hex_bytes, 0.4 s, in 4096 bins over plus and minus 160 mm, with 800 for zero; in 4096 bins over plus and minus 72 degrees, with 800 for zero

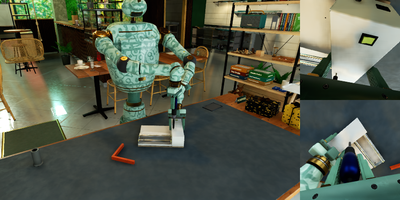R 139 511 1128, 0 100 0, -47 0 -88, 35. L 166 686 1162, -2 87 -50, 100 -1 -5, 70. Base. Camera 1505, 0 39 92, 100 0 0

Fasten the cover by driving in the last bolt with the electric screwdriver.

8017D58117FF807802C77800800800800800800750800800800
